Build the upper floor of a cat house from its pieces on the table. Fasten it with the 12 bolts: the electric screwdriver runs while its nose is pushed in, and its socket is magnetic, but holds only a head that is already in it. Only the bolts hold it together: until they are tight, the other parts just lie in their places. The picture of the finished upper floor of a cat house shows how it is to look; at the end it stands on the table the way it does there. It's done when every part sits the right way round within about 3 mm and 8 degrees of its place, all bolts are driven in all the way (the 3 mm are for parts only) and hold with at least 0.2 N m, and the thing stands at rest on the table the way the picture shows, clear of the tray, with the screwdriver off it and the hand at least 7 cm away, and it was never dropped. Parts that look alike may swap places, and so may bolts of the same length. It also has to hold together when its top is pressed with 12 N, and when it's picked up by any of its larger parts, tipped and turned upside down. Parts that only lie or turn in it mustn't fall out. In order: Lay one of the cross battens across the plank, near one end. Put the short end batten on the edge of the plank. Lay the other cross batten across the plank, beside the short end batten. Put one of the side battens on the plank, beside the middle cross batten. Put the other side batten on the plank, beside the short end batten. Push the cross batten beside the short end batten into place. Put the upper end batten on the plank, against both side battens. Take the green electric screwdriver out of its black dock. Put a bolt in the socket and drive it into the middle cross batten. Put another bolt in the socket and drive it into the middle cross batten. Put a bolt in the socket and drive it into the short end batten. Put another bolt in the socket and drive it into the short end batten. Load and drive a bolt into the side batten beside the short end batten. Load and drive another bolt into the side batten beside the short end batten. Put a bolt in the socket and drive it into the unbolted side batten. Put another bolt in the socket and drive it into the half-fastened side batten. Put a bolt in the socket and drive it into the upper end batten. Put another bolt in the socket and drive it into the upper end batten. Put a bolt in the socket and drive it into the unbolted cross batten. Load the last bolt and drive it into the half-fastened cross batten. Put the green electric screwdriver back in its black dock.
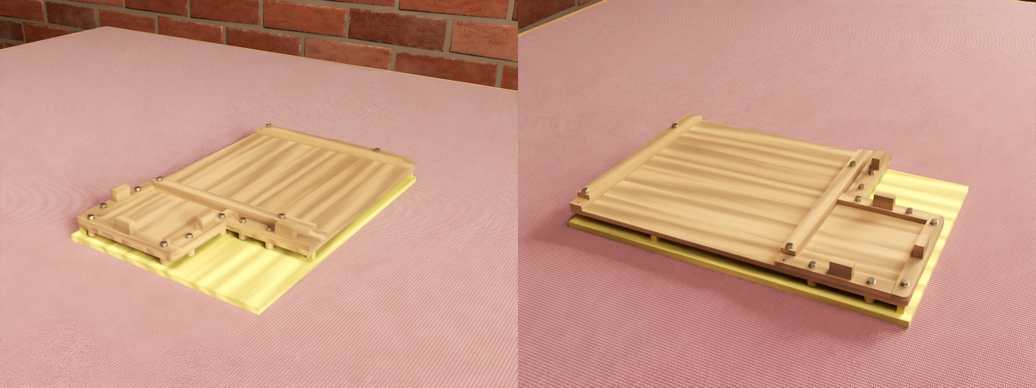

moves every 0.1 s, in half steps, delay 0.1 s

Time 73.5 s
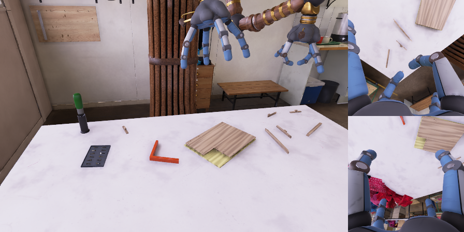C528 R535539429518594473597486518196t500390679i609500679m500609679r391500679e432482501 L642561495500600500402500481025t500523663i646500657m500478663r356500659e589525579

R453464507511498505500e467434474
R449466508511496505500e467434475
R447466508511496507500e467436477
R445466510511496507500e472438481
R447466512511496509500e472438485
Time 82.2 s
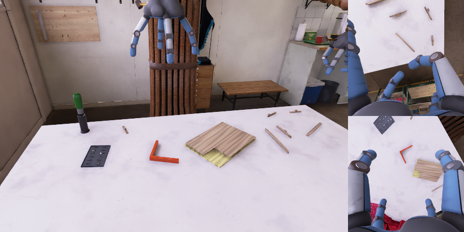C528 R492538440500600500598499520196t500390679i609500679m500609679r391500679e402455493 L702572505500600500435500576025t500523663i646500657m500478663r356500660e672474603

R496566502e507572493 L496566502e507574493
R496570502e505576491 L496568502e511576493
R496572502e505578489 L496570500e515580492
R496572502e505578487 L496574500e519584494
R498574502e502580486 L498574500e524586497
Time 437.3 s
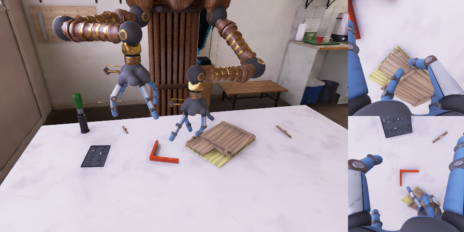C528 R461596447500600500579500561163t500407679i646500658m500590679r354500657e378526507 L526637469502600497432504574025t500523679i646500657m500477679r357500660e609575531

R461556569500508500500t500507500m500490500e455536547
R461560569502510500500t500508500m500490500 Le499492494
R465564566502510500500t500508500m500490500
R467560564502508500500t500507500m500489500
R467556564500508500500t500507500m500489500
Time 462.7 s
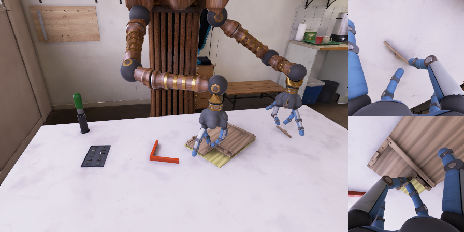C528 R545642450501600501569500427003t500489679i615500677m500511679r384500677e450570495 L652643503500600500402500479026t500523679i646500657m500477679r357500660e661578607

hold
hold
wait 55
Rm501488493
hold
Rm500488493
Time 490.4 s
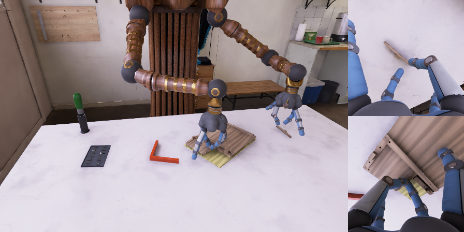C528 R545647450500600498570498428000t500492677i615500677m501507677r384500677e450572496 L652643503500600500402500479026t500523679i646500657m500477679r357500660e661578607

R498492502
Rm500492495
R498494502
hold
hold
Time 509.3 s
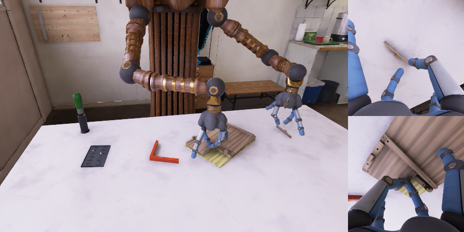C528 R545646450503600496566495425000t500492677i615500677m502507677r384500677e448573497 L652643503500600500402500479026t500523679i646500657m500477679r357500660e661578607

Rt499505497
hold
Rt499504498
Rt499504498
hold
Rt499505497
Rt499505497
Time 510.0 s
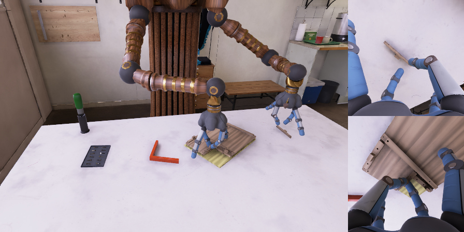C528 R545646450503600496566495425000t500492677i615500677m502507677r384500677e448573497 L652643503500600500402500479026t500523679i646500657m500477679r357500660e660578607

Rt499505497
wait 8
Rm499492495
hold
hold
Rm500492495
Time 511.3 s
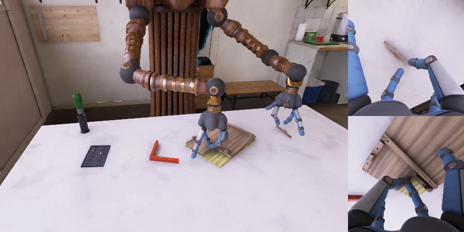C528 R545646450503600496566495425000t500492677i615500677m501507677r384500677e448573497 L652643503500600500402500479026t500523679i646500657m500477679r357500660e660578607

hold
hold
hold
hold
hold
hold
hold
hold
hold
hold
hold
hold
hold
hold
hold
hold
hold
hold
hold
hold
hold
Rm499492495
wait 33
R498500502500500498500
hold
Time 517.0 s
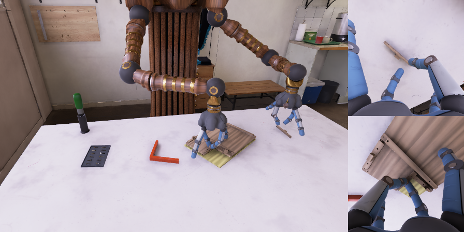C528 R545646450503600496566494425000t500492677i615500677m501507677r384500677e448573497 L652643503500600500402500479026t500523679i646500657m500477679r357500660e660578607

R498502502500500498500
R498502502
hold
R498502500
R498504500
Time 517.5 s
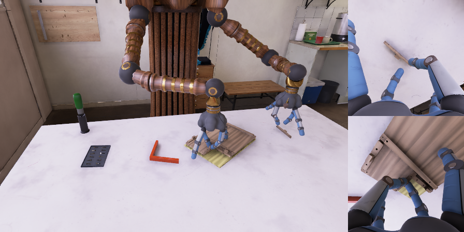C528 R545646450504600496566494425000t500492677i615500677m501507677r384500677e447574497 L652643503500600500402500479026t500523679i646500657m500477679r357500660e660578607

R498504500
R498504502
Rm500492496
R496506502
hold
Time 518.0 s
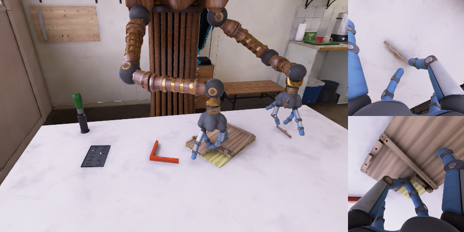C528 R545647450505600495566494425000t500492677i615500677m501507677r384500677e447574497 L652643503500600500402500479026t500523679i646500657m500477679r357500660e660578607

R496506502m499492495
R496506500
R498506500
hold
R498506502
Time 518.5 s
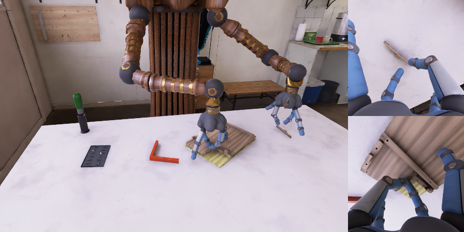C528 R545647450505600495566494425000t500492676i615500677m501507677r384500677e447574498 L652643503500600500402500479026t500523679i646500657m500477679r357500660e660578607

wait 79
Rt500504498m499493496
Rt500501499m500497498
Rt500499500m500501500
R498504502
R498500504t500498500m500502500
R498498504t500494501i507500497m500505500r493500497
R498494504t500489502i514500493m499510501r485500492
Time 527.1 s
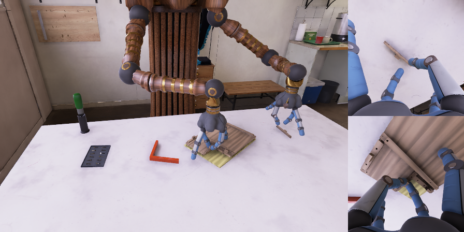C528 R545647450505600496566494425000t500492676i615500677m501510677r384500677e447574498 L652643503500600500402500479026t500523679i646500657m500477679r357500660e660578607

R498492502t500485503i517500491m499513502r483500490
R500492500i516500490m499509502r481500487
Rt500496501i514500490r485500489
Ri512500491r489500492
Rr494500495
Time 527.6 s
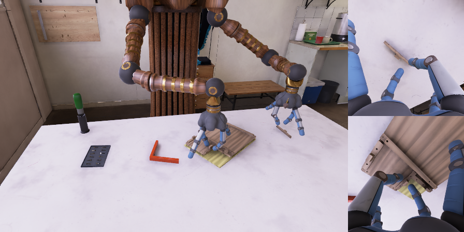C528 R545646450504600496566494425027t500476679i636500665m500522679r361500663e447574497 L652643503500600500402500479026t500523679i646500657m500477679r357500660e660578607

Rt500501500i505500496
Ri503500498r498500498
hold
hold
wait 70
R498494502
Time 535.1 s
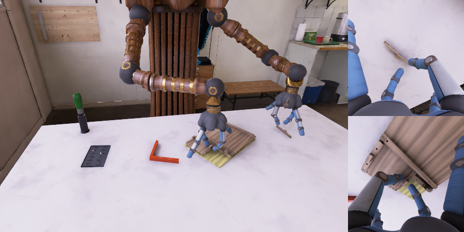C528 R545646450504600496566494425026t500477679i646500658m500522679r356500659e447574497 L652643503500600500402500479026t500523679i646500657m500477679r357500660e660578607

R498486500e503488494
R498476500
R498464500
R500464500
R498472500
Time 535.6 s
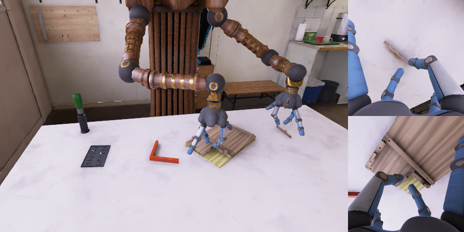C528 R545640450505600495566493425026t500477679i646500658m500522679r356500659e447572496 L652643503500600500402500479026t500523679i646500657m500477679r357500660e660578607

R498482502
R498492502
hold
hold
hold
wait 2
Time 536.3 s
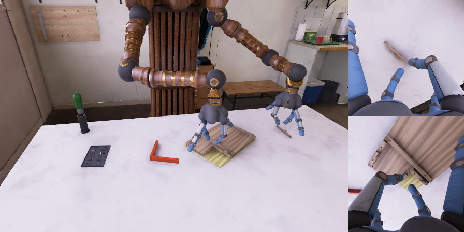C528 R546637450504600496566494425026t500477679i646500658m500522679r356500659e447570495 L652643503500600500402500479026t500523679i646500657m500477679r357500660e660578607

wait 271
R496498504t500503500m500498500r498500498
R496500515t500505500m500495500
R491502527502498502500t500505500
R487500550504496504500t500505500m500495500e490506503
R483500568504496504500t500505500m500495500
R483502578504496504500t500505500m500495500
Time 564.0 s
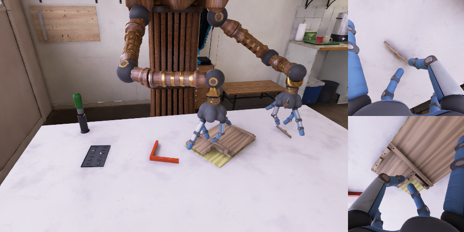C528 R544638456503600497567496426015t500483679i646500658m500518679r357500660e444572496 L652643503500600500402500479026t500523679i646500657m500477679r357500660e660578607

R483504580505496506500t500505500m500494500
R487506560t500505500m500494500e491512509
R492506535t500505500m500494500
R496502517t500502499m500498499
Rt500505497i499500501m500493496r498500498
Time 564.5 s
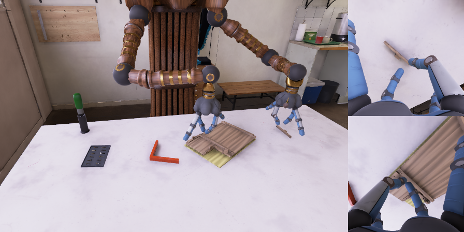C528 R541639473501600499569499428000t500491679i646500658m500510680r357500660e439577499 L652643503500600500402500479026t500523679i646500657m500477679r357500660e660578607

R498498500502500500500t500508496i495500504m500488494r502500502
Rt500509496i492500507m500487493r506500505
Ri492500506m500487493r508500506
R496500502t500508495i492500506r509500506
R496504502t500508495i492500506r507500505
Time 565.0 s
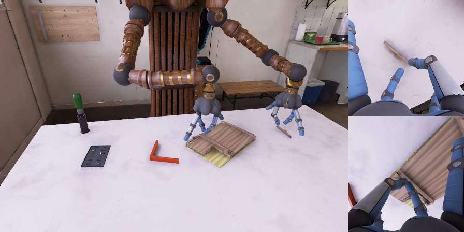C528 R541639474500600500569500428000t500493679i639500664m500508679r363500665e440577500 L652643503500600500402500479026t500523679i646500657m500477679r357500660e660578607

R496510502i492500505r508500505
R496514502i492500505r508500505
R496518500i492500505
R496516500i492500505r506500503
R498510502i493500504
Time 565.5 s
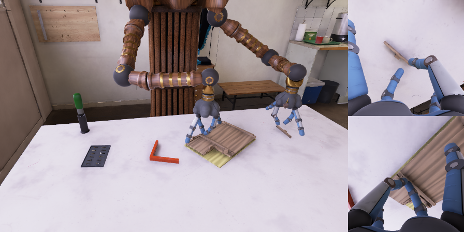C528 R540642474500600500569500428000t500493678i628500671m500508679r374500672e439579501 L652643503500600500402500479026t500523679i646500657m500477679r357500660e660578607

R498504502i496500502r504500502
R498506502r504500502
R496508502i498500500r504500502
hold
Ri497500501r503500501
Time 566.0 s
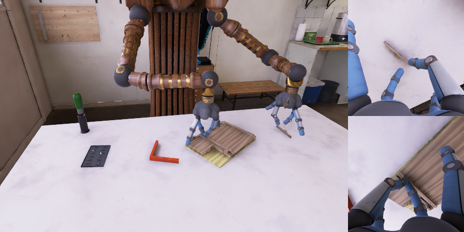C528 R540644474501600500569500428000t500494678i620500676m500506678r381500676e439579501 L652643503500600500402500479026t500523679i646500657m500477679r357500660e660578607

R496502500i497500501
R496504500
R496504500
hold
R496504500
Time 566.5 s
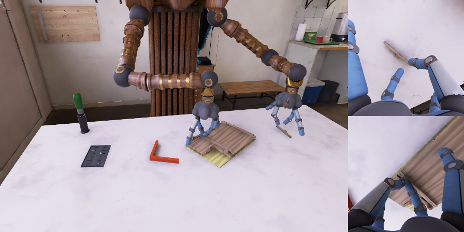C528 R540644474501600500569500428000t500494678i616500677m500506678r384500677e439579501 L652643503500600500402500479026t500523679i646500657m500477679r357500660e660578607

hold
R496506500
hold
R496504500
hold
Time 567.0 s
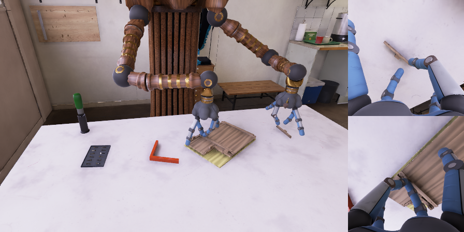C528 R539644473501600500569500428000t500494678i615500677m500506678r384500677e438579501 L652643504500600500402500479026t500523679i646500657m500477679r357500660e660578607

R496506498
hold
hold
R498504502
hold
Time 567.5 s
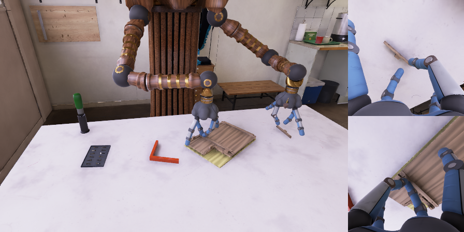C528 R539644473501600500569500428000t500494678i615500677m500506678r384500677e438579501 L652643503500600500402500479026t500523679i646500657m500477679r357500660e660578607

hold
R498504502
hold
hold
R498502502
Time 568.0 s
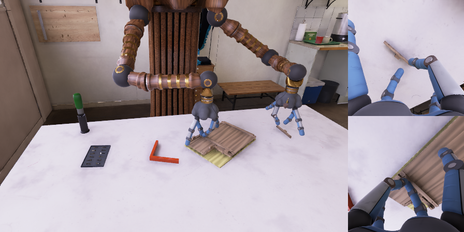C528 R539644473501600500569500428000t500494678i615500677m500506678r384500677e438579501 L652643503500600500402500479026t500523679i646500657m500477679r357500660e660578607

R498498502
R500492504
R498482504
R498474502
R498472502
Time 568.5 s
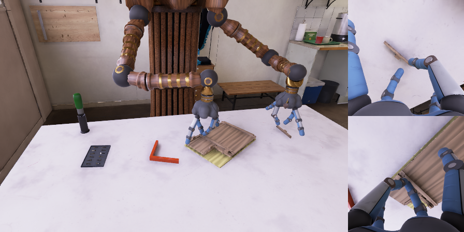C528 R539643473500600500569500428000t500494678i615500677m500506678r384500677e438579501 L652643503500600500402500479026t500523679i646500657m500477679r357500660e660578607

R498470502e503482488
R498474502
R498482502
R498490502
hold
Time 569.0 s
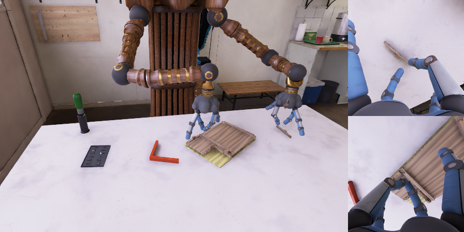C528 R539636474500600500569500428000t500494678i615500677m500506678r384500677e438576499 L652643503500600500402500479026t500523679i646500657m500477679r357500660e660578607

hold
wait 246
Rt500498501i503500499m500498499r497500499
Rt500468510i512500494m500530509r488500494
Rt500434511i520500489m500564511r481500489
Rt500420503i520500487m500591502r481500488
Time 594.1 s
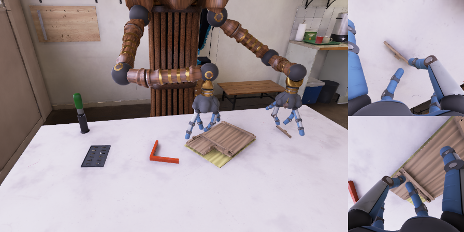C528 R539636473500600500569500428026t500475685i623500674m500520683r377500674e438576499 L652643503500600500402500479026t500523679i646500657m500477679r357500660e660578607

Rt500435493i516500489r484500489
Rt500461491i512500491m500538493r487500490
Rt500482494i508500494m500521493
Rt500493497
Rt500496498
